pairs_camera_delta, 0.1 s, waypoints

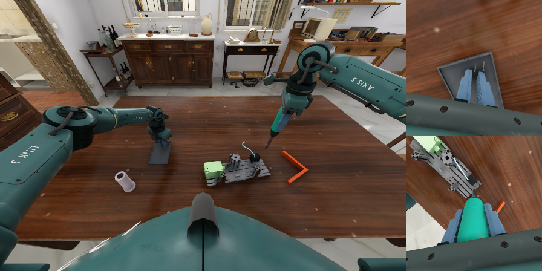R 270 -44 478, -1 70 71, 35 -67 66, 36. L -216 52 739, 0 70 71, 87 35 -34, 11. Base. Head 0 45. Camera 577, 0 -71 -71

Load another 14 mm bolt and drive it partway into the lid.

R: position x=+0 y=-1 z=-2 grip=-36 | L: position x=+0 y=+2 z=+2 rotation rx=+0.0 ry=+0.2 rz=+0.2 | base forward=+0 left=+0 turn_left=+0.0 | head pan=+0.2 tilt=-0.2
